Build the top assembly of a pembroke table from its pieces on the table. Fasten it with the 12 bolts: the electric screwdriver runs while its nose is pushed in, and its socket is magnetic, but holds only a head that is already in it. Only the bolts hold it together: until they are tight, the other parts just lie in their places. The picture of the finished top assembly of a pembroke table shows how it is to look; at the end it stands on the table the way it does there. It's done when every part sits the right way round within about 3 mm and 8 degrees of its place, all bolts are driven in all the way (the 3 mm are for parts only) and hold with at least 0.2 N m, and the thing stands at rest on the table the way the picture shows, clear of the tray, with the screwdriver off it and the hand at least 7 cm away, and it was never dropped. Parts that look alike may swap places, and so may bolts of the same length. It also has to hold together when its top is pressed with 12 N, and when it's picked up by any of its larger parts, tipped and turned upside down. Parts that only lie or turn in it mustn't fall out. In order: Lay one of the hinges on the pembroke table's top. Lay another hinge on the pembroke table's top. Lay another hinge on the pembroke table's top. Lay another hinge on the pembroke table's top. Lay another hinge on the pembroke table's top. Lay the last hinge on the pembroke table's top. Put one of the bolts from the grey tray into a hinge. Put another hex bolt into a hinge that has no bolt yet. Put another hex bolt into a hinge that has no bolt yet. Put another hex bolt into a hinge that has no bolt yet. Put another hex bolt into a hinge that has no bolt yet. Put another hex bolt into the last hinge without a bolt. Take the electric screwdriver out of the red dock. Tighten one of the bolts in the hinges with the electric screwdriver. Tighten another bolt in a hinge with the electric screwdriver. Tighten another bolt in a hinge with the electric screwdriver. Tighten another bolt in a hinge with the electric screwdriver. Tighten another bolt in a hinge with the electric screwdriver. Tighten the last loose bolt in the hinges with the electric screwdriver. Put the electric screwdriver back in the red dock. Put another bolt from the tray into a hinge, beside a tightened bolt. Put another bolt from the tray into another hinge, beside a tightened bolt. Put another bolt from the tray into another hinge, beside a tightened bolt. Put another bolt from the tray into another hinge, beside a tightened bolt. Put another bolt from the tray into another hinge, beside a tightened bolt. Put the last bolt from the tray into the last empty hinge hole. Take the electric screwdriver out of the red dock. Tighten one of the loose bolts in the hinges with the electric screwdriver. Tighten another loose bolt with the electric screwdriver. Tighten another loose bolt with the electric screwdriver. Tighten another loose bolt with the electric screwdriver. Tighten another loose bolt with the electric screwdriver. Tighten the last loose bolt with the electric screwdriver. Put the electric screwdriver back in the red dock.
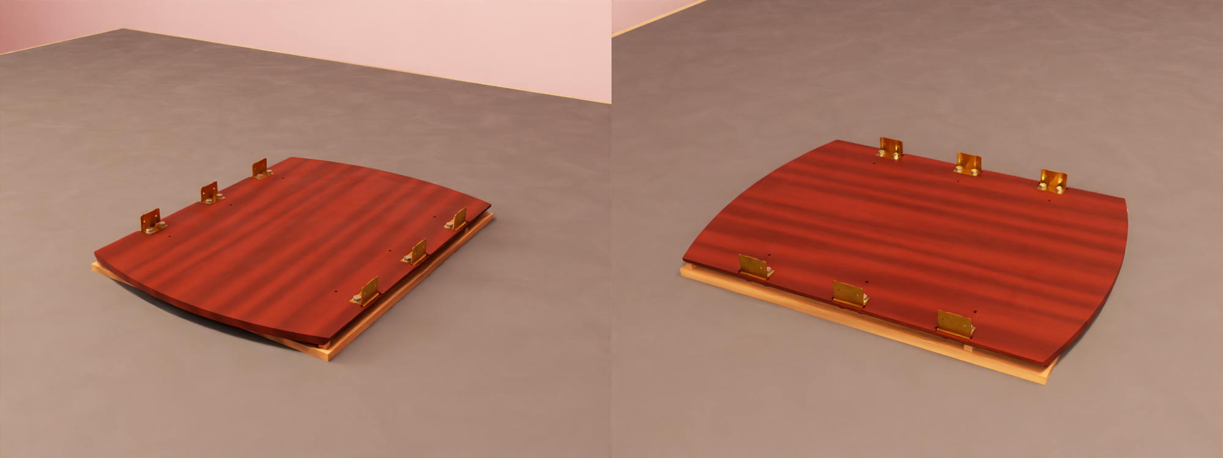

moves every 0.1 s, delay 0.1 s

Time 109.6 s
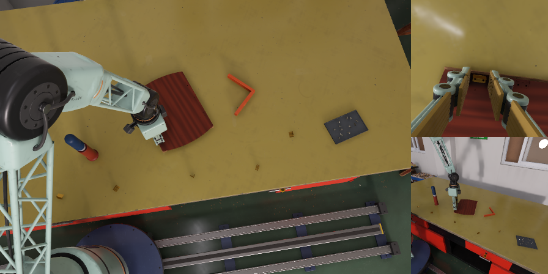C572 R450798347499600500454500589037e428606304

hold
R500497500
R500494501
R499488500
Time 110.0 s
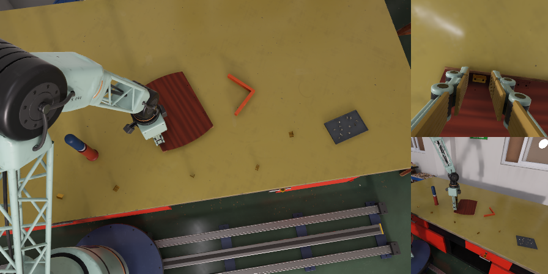C572 R450797347499600500454500589036e427606303

R499484500
R497485496498498502500
R495491493496497504479
R491497487494495508500
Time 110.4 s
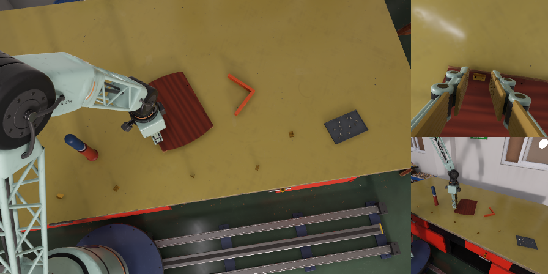C572 R449792346497600498452500588036e425603299

R486499482491493511500
R483501479490492513500
R482502477488492514500
R483501476488492514500
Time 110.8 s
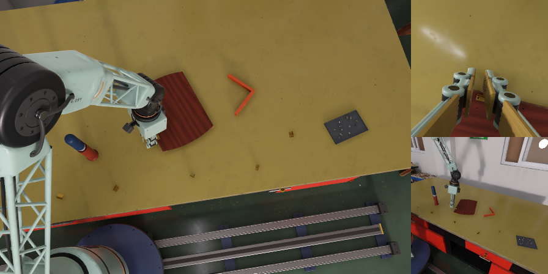C572 R443791338484598486443503582016e428604300

R483502477488492514500
R482502477488492515500
R481502477488491515500
R481502477488491514500
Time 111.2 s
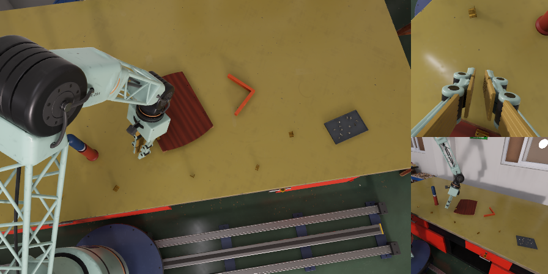C572 R435792327467588466432503573015e435612308

R480502477488492514500
R481503477488492514500
R481503477488491515500
R480504476488491514500
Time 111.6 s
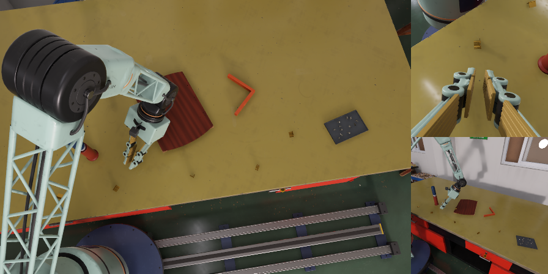C572 R428792319458577451424500566015e437619315

R480504477488492514500
R482502478488492513500
R484502479489492513500
R486504482491494510500
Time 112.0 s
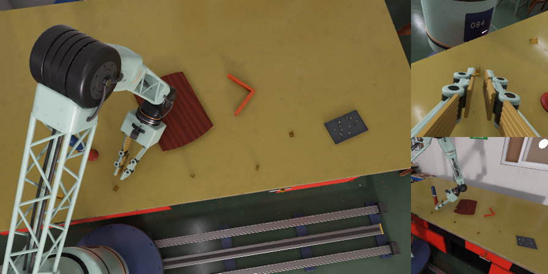C572 R420793310452559435417495556015e440631326

R489506486494496507500
R492508490
R494511492498500501500
R495513493499500500500
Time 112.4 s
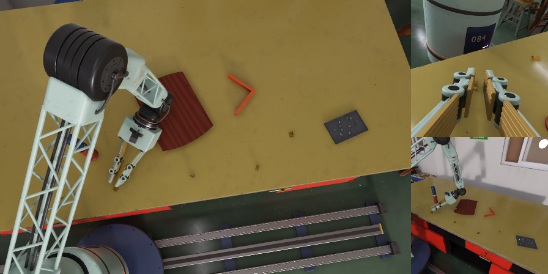C572 R415796304451550429415492552015e441640333

R496513494
R497509495
R498505497
hold
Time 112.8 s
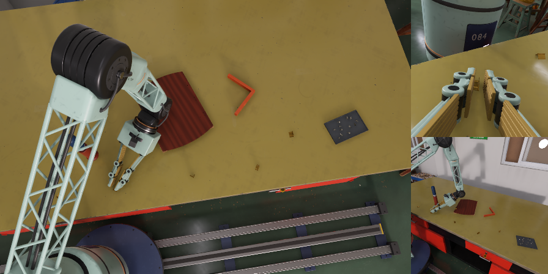C572 R414801302451549428415492552015e442644336

hold
R500500500
hold
hold
hold
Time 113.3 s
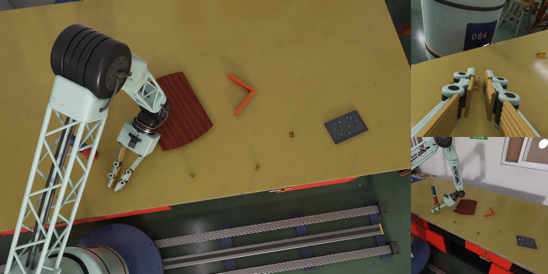C572 R414801301451550428415492552015e442644336

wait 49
R500500500500500500503
R500501499500500501500
R500502499500500502485
R500502499
hold
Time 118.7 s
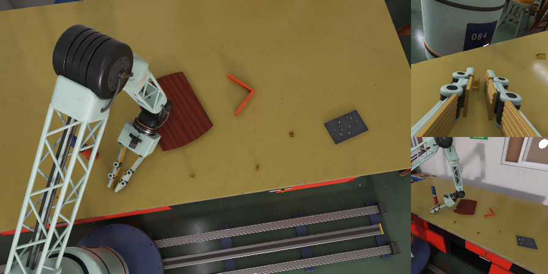C572 R414801301450549428415491552019e442645337

hold
hold
hold
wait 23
R500498500
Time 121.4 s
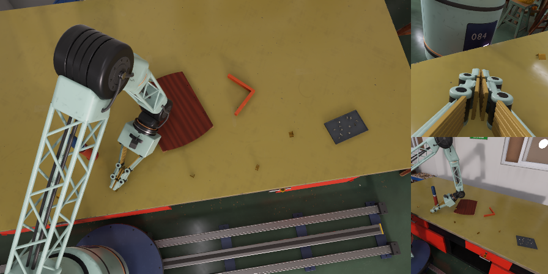C572 R414802301450549428415491552000e443645337

R500495500
R500490501
R501487501501501500500
R504488503504503502500
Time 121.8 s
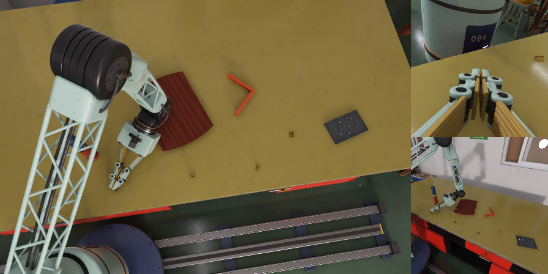C572 R414799301450549429415491552000e442643336

R507492505507506504500
R510494508510509505500
R511495510513511506500
R513494512515512506500
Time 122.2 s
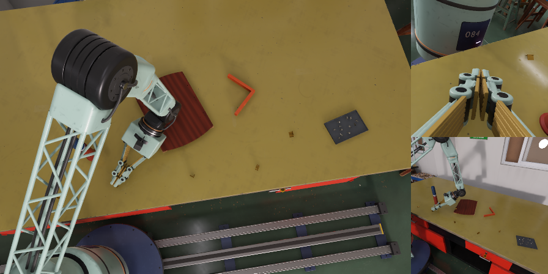C572 R417795304442554439421480558000e447637328

R514494512516511505500
R513495512517511504500
R513496513517510503500
R514496514518510502500
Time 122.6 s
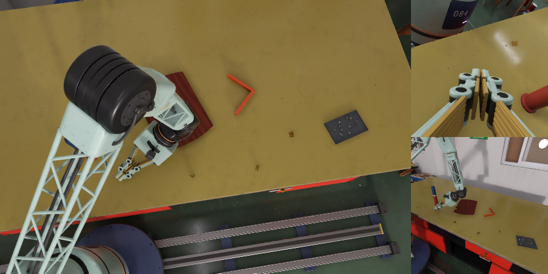C572 R422793309430561462432461562000e457630314

R514496515518509501500
R513496515518509500500
R513497516518508498500
R513497517519507497500
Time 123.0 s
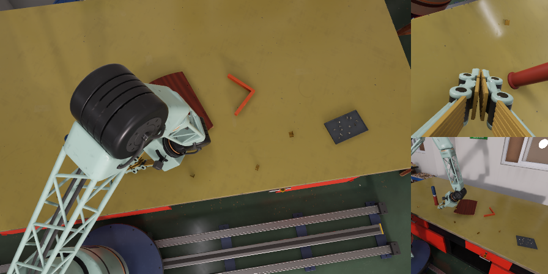C572 R427792315426566487440445558000e463624301

R513498518519506496500
R514498519518505494500
R515497520518505493500
R515497521518504491500
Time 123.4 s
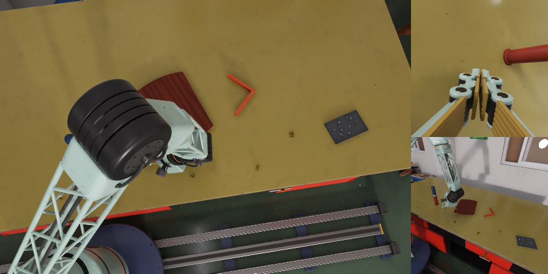C572 R433791323431571510440435546000e465619292

R516498522518502490500
R516498523517501488500
R516499524515500487500
R515499525514499486500
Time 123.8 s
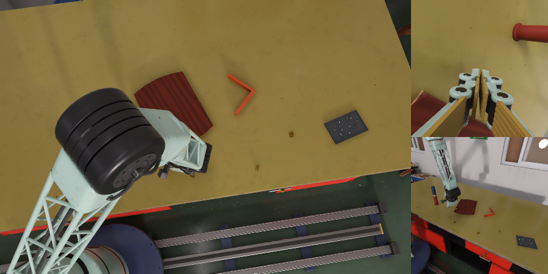C572 R440790332441575529431434531000e464614286

R516500525513497485500
R515500525512497484500
R515499526511496483500
R515499526510495483500
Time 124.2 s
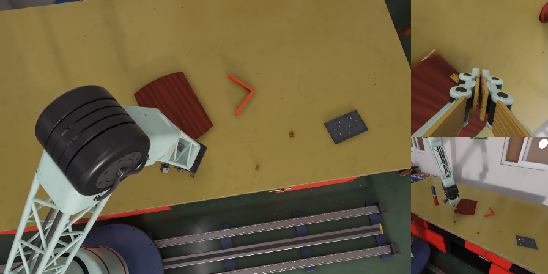C572 R447790343456580540418446517000e459610285

R516500526509495483500
R516502527508494483500
R515502528507493482500
R516503529506493481500
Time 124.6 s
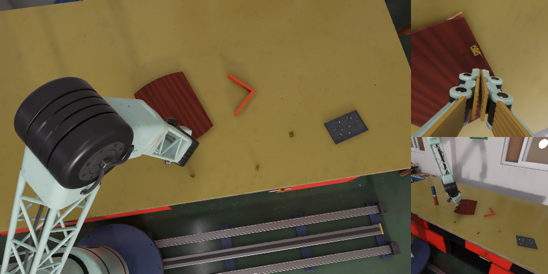C572 R454791353471584546406465503000e453608287

R517503529505493481500
R517503528504493482500
R515503526502493484500
R512503521501495487500
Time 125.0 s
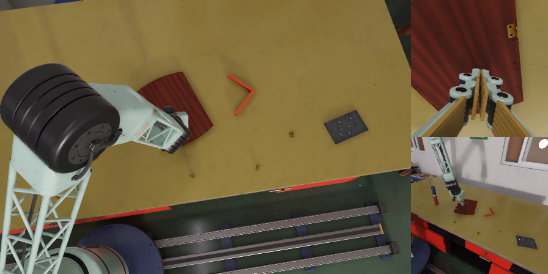C572 R461792365486586549401489490000e448608292

R508503515501497491500
R503505508
R500509503501500498500
R499510501
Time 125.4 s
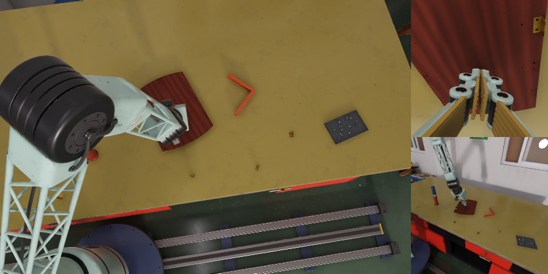C572 R464795370493587549401500486000e445610297

R499506500
R500502500
R500501500
hold
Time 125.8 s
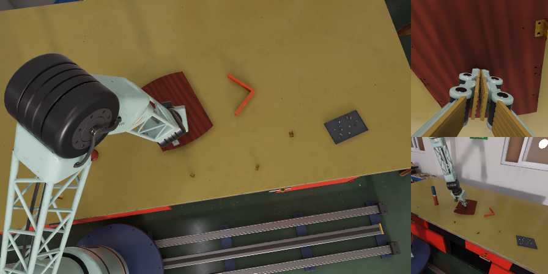C572 R464797370494587549401500486000e446611299

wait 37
R500501500
R499502501
R499504501
R499503501
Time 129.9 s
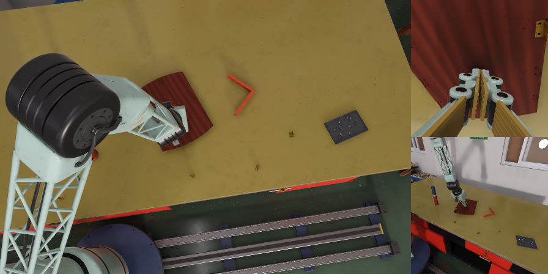C572 R464797370493587549401500486000e446612299

hold
hold
hold
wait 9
R500501500500499500514
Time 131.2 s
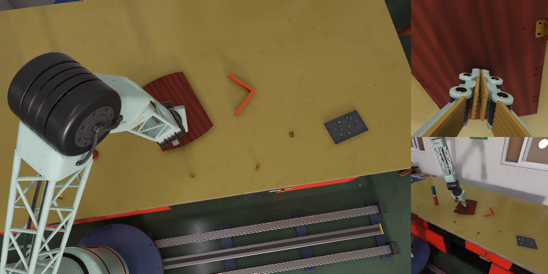C572 R464798370494587549401500486000e447612300

R500501500500499500508
R500500500500500500500
R500501500
hold
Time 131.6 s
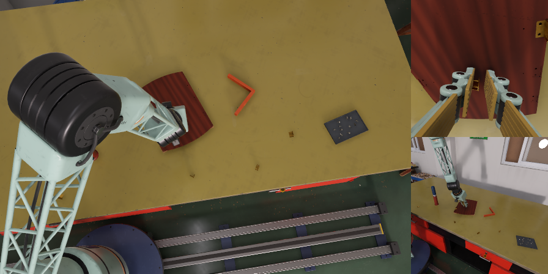C572 R464798370493587549401500486014e447612299

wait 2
R500499500
R500496499
R500489496
R500482494
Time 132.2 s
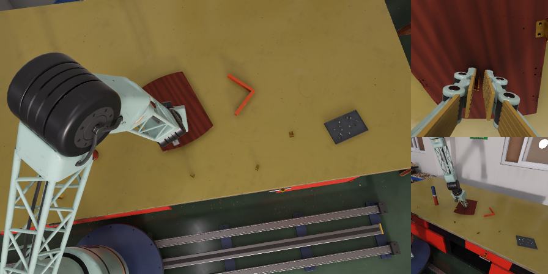C572 R464797370493587549401500486014e446612299

R501481495500498500500
R502486497500496500505
R503493500500491501500
R503497502500487501500
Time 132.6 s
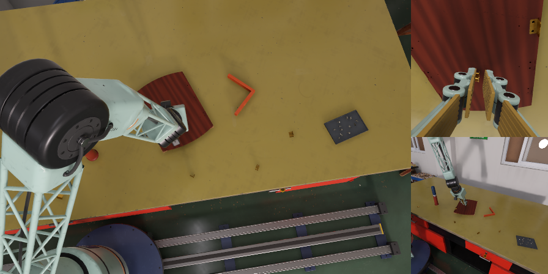C572 R464790368492587549401501483014e444607293

R504500503501484501500
R504500504501482502497
R505499504501481502500
R505500504501480502500
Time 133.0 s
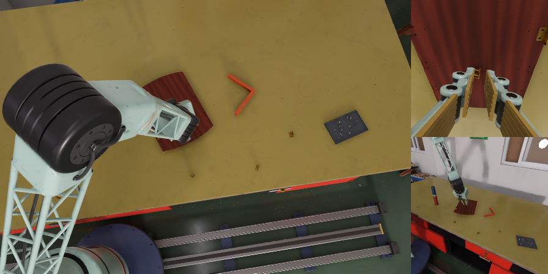C572 R466789369481586547407500463019e449609293

R505500503501481501500
R504500504501481501500
R504500504501481502500
R504499504501481502500
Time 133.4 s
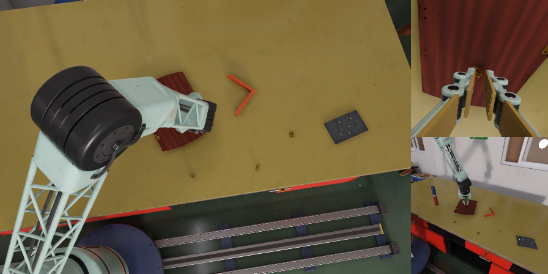C572 R468789371467586540422499438016e455614295

R504500505501482501500
R503499506501482501500
R504500505501481501500
R504500505501481502500
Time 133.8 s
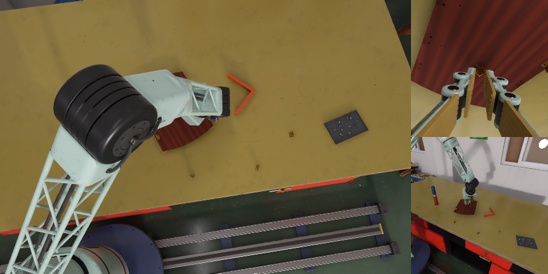C572 R469789372456585530441499419016e460620299

R504500506501482502500
R503500506501482501500
R503500505501481501500
R503500505501481501500
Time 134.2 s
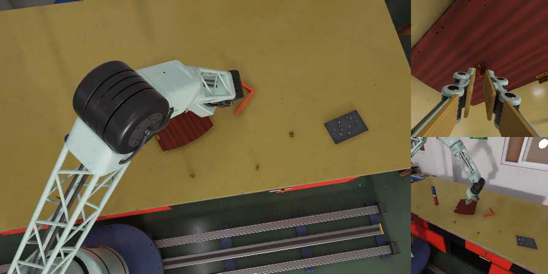C572 R471789374448584518465499406016e463627305

R503500505500481501500
R501500505500482501500
R501501505501482502500
R501501504501483502500
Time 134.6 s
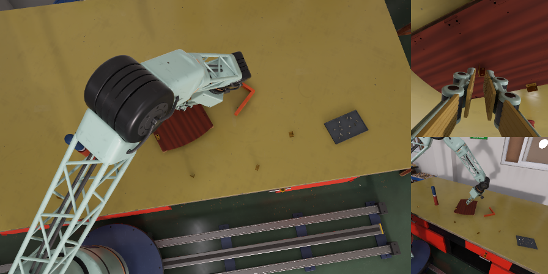C572 R472788377444583503493499400016e465634312

R500504504500487501500
R498506503500491500500
R497511501
R496515500
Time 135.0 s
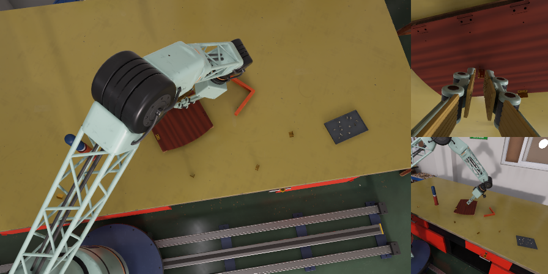C572 R472790378443582493512500401016e465640318

R495516500500500500500
R494514500
R495509499
R498505499
